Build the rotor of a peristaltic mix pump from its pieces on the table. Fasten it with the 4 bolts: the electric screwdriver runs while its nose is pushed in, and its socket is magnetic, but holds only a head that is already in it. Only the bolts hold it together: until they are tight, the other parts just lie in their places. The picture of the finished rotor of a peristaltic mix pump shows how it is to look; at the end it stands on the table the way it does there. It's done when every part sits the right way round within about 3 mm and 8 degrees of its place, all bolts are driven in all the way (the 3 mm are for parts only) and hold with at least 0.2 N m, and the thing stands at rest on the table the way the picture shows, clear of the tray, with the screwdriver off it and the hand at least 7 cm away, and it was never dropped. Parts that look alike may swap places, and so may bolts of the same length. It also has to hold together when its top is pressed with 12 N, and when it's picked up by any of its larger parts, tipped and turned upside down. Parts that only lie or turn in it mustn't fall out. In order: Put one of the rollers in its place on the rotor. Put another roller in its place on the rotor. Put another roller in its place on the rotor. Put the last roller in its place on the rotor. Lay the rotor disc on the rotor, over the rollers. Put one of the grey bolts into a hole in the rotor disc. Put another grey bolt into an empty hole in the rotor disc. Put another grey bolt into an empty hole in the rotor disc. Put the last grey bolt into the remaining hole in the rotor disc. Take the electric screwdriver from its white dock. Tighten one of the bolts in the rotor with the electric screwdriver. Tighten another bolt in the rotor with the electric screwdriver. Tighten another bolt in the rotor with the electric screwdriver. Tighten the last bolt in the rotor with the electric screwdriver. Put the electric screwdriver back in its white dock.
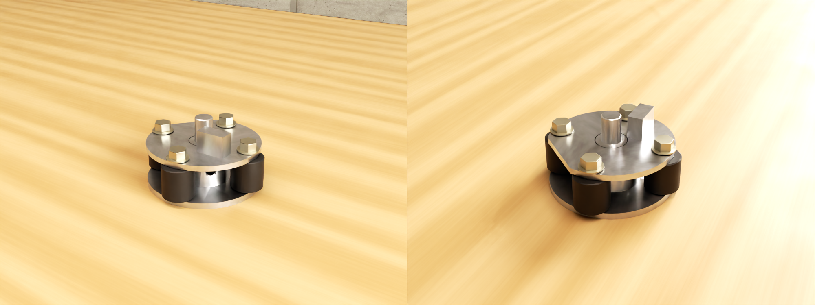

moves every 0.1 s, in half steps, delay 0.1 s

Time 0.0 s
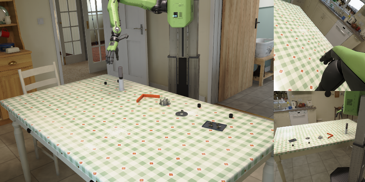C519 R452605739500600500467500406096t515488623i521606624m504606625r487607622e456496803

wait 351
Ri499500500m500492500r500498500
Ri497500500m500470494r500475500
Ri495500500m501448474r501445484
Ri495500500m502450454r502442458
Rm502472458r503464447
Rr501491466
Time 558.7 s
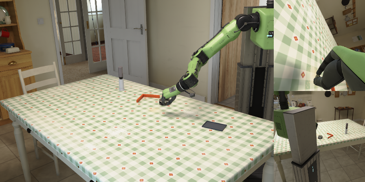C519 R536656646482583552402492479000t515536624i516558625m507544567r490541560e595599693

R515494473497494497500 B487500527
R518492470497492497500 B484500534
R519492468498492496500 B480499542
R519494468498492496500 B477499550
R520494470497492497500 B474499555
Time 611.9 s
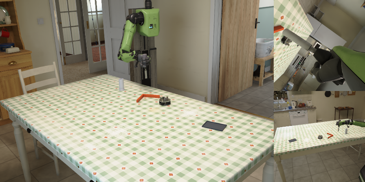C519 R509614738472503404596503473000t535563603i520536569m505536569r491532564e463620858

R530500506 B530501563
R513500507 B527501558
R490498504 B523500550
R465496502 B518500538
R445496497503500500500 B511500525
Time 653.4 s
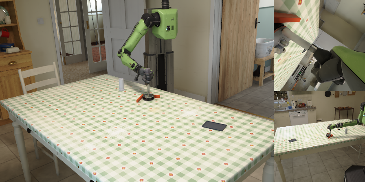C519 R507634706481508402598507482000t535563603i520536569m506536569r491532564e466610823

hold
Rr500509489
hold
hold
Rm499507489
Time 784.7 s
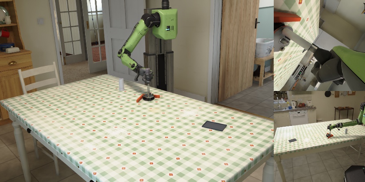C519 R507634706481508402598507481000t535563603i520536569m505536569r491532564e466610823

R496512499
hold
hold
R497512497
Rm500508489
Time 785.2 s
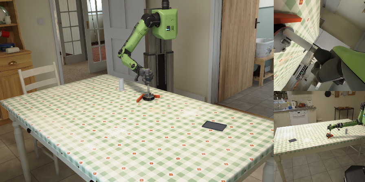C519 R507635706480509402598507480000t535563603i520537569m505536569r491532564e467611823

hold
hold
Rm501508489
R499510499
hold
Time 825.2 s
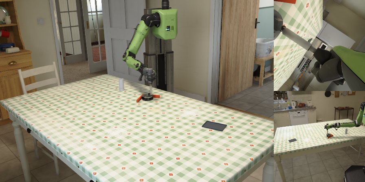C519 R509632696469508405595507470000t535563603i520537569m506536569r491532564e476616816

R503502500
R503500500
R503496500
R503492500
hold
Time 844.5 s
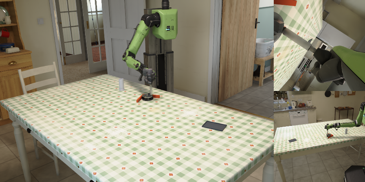C519 R509633696469509405595507470000t535563603i520537569m506536569r491532564e476616817

R506488503
hold
R501496501
hold
R500498503
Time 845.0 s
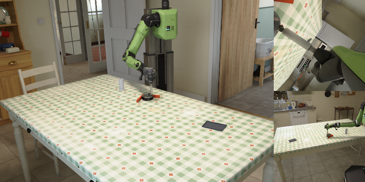C519 R510631696470508405595507470000t535563603i520537569m506535569r491532564e476616816

hold
hold
Rm499508490
hold
hold
hold
hold
hold
Rm500508490
hold
hold
hold
hold
hold
hold
Rm501508489
hold
hold
hold
hold
hold
Rm500508490
hold
Rr500509488
hold
hold
Rm499508490
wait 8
Rm500508489
Rr499509488
hold
hold
hold
hold
hold
hold
hold
Rm501508490
hold
hold
hold
hold
Rm500508490
hold
hold
hold
hold
Rm499508490
hold
R499500504
R496504507
R496506507500498500500
R499506504
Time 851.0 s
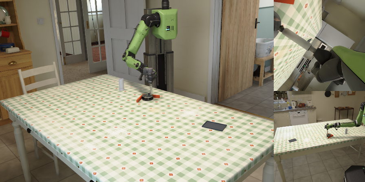C519 R510632696470508405595507470000t535563603i520537569m505536569r491532564e476616817

hold
R501502501
R501498501
Rm500508489
R501494501
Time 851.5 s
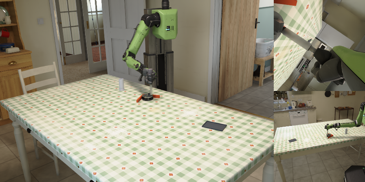C519 R510633697470507405595507471000t535563603i520537569m505536569r491532564e476616817

R503490500
R501490501
Rr499509489
R500498503
Rm501508490
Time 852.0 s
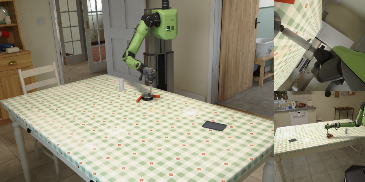C519 R510631696470507405595507471000t535563603i520537569m506536569r491532564e476616817

hold
hold
hold
hold
hold
Rm500508489
hold
R500498503503500500500
hold
Rm499508490
hold
hold
Rr499508488
hold
hold
hold
Rm500508489
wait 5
Rm501508490
hold
hold
hold
hold
Rr500509488
hold
Rm500508490
hold
hold
Ri501510488
Rm499508490
hold
hold
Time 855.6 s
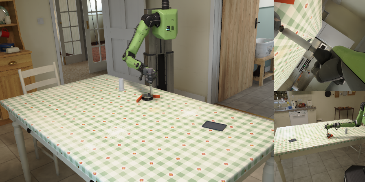C519 R510631696470507405595507470000t535563603i520537569m505536569r491532564e476616817

hold
hold
Rr499509489
hold
hold
Rm500508489
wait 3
Ri502509487
hold
Rm501508489
R500500503
R496502504
R496504504
R499504504r499508488
Ri501509487m500508489
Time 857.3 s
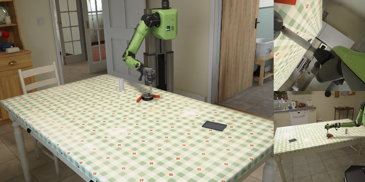C519 R510632697470508405595507471000t535563603i520537569m506536569r491532564e476616817

R501500501
R501496501
R503492503
R503490503
hold
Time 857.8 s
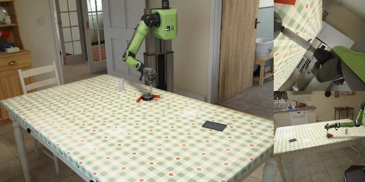C519 R510632696470508405595507470000t535563603i520537569m506535569r491532564e476616817

Rm499508490
hold
hold
Rr500509488
hold
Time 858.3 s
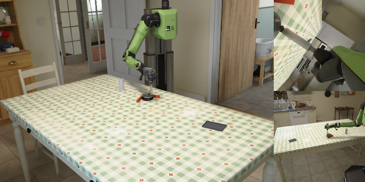C519 R510631696470508405595507470000t535563603i520537569m505535569r491532564e476616817

hold
hold
hold
Rm500508489
hold
hold
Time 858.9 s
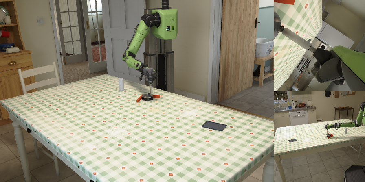C519 R510631696470508405595507470000t535563603i520537569m505535569r491532564e476616817

hold
hold
hold
hold
Rm501508490
Rr499509488
hold
hold
hold
Rm500508490
hold
hold
hold
hold
Rm499508490
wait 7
Rm500508490r499509489
hold
hold
hold
hold
Rm501508489
hold
hold
hold
hold
hold
hold
Rm500508490
hold
hold
hold
Rm499508489r499509488
hold
hold
hold
hold
Rr500509488
hold
Rm500508490
hold
R497500503
R496502504501498499500
R496504504
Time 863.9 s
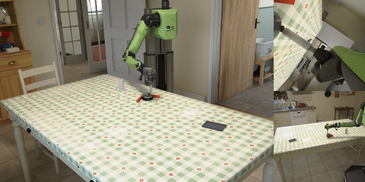C519 R510632696470508405595507471000t535563603i520537569m505536569r491532564e476616817

R496506502
R497506500
R497508500m501508489
R497510500501500501500
R500514500501502501500
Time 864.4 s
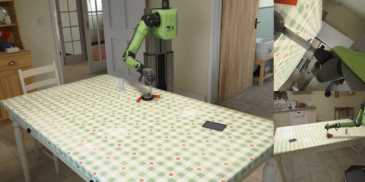C519 R509633696470508405595506471000t535563603i520537569m506536569r491532564e476616817

hold
R499510499
Rr499509488
Rm500508490
hold
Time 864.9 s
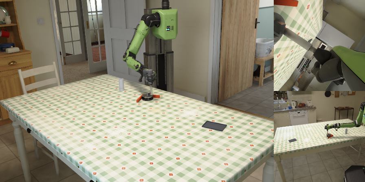C519 R510634696470508405595506470000t535563603i520537569m506535569r491532564e477616817

hold
hold
hold
hold
Rm499508490
hold
hold
hold
hold
hold
hold
Rm500508490
hold
hold
hold
hold
Rm501508490
hold
hold
hold
hold
hold
hold
hold
Rm500508489
hold
hold
hold
hold
hold
hold
Rm499508490
hold
hold
hold
hold
hold
Rr499509489
Rm500508490
hold
hold
hold
Rm501508489
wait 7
Ri501510488m500508490
hold
hold
hold
hold
hold
Rr500509488
Ri501509487
hold
Rm499508489
hold
hold
hold
hold
Rm500508489
hold
Ri502509487
R499504501r499508488
R502496504
R506492508500498503500
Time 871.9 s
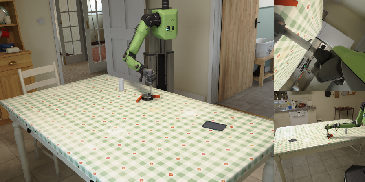C519 R510634696470508405595506470000t535563603i520537569m505535569r491532564e477617817

R513492515500496500500
R520492525500496500500m501508489
R523496531500496500500
R523498531501496499500
R521498531501496499500
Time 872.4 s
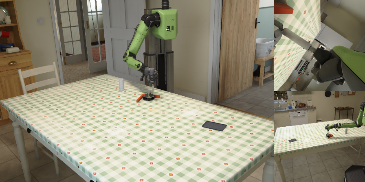C519 R514633701473507404596507473000t535563603i520537569m506535569r491532564e477617819

R515498525
hold
hold
R500498508504500498500m500508490r499509489
Ri501509487
hold
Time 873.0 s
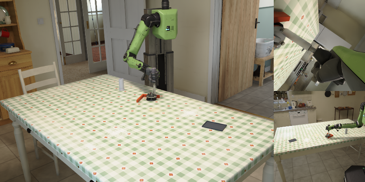C519 R517633703474506404596507475000t535563603i520537569m506535569r491532564e478618822

hold
hold
hold
hold
Rm499508490
hold
hold
hold
hold
Rr500509489
Rm500508489
hold
hold
Rm501508490
hold
hold
hold
Rr499509489
hold
hold
hold
hold
Rm500508489
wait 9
Rm499508490
hold
hold
hold
hold
Rm500508489
hold
hold
hold
Rm501508489
hold
hold
hold
hold
R499498507
R490498502
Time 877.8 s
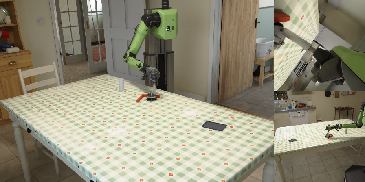C519 R517633703474506404597507475000t535563603i520537569m506535569r491532564e478618822

R480498495
R471498489
R467498488503500500500m500508490
R467500485
R470500485501502501500
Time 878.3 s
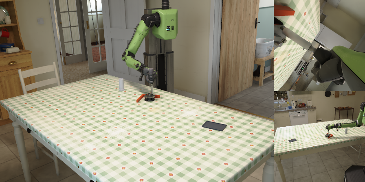C519 R511633701474508404596506474000t535563603i520537569m506535569r491532564e475616820

R473500488m499508490
R476500491
R484500502500498500500
R496498513500494500500
R500498520499494501500
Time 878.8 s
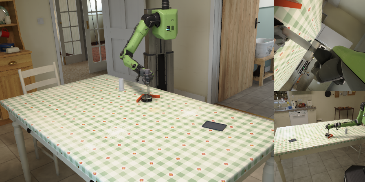C519 R505633699474508404596506474000t535563603i520537569m505536569r491532564e471613818

R502498521501494501500
R503498523501494501500
R502498524501492499500
R502498524501492499500
R502498524503494500500m500508489
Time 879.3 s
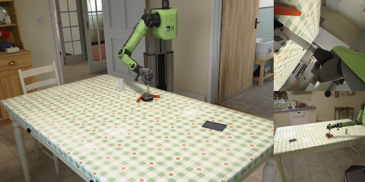C519 R506633703480507402598506480000t535563603i520537569m505536569r491532564e467611821

R503498523503494500500
R505498521503494500500
R502498516
Rm501508490
hold
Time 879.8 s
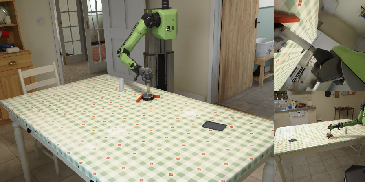C519 R507633707484507401599507485000t535563603i520537569m505535569r491532564e464609823

hold
hold
hold
Ri501509486
hold
hold
Rm500508489
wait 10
Rm499508490
Ri502509487
hold
hold
hold
Rm500508489
hold
hold
hold
Rr499509488
Rm501508490
hold
hold
hold
Ri501509487
hold
hold
hold
hold
hold
Rm500508489
hold
Rr500509489
hold
hold
hold
hold
hold
Rm499508490
hold
hold
hold
hold
Rm500508490
hold
R499500504
R496504499504504498500r499509489
R494510497
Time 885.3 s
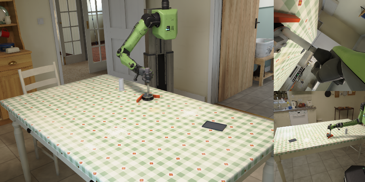C519 R507634706484507402599506484000t535563603i520537569m505535569r491532564e465609823

R494516497503504500500m501508490
R494516497
hold
R496512499501502501500
hold
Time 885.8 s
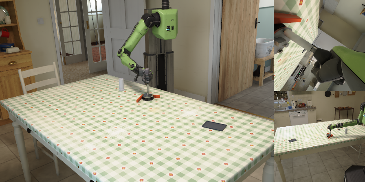C519 R507635706482508402598506483000t535563603i520537569m506535569r491532564e466610823

R497512500
R497512500
hold
hold
R496512499m500508489
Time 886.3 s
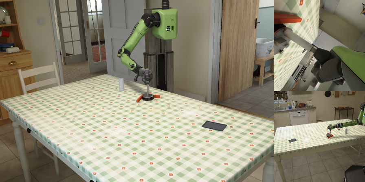C519 R507635706482508402598506482000t535563603i520537569m506536569r491532564e466610823

hold
R497512500
hold
R497512500
hold
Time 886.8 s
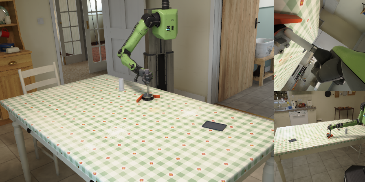C519 R506635706482508402598506482000t535563603i520537569m506535569r491532564e466610823

hold
R497512500
hold
hold
R496512499r499509488
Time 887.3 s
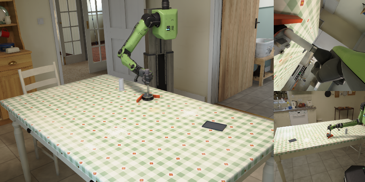C519 R507636706482508402598506482000t535563603i520537569m506535569r491532564e466610823

hold
R497512500
hold
hold
R497512500
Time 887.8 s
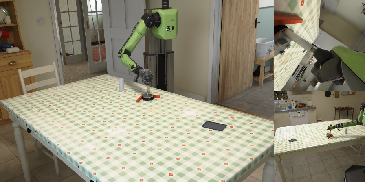C519 R506636706481508402598506482000t535563603i520537569m506535569r491532564e466611823

hold
hold
R496512499501502501500
Rm500508489
hold
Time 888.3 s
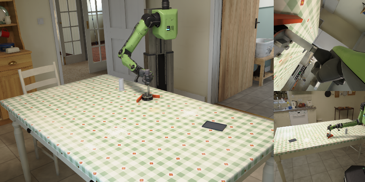C519 R507636706481508402598505481000t535563603i520537570m506536569r491532564e467611823

R494510503r500509488
hold
hold
hold
hold
Ri502509486
hold
hold
Ri501509486
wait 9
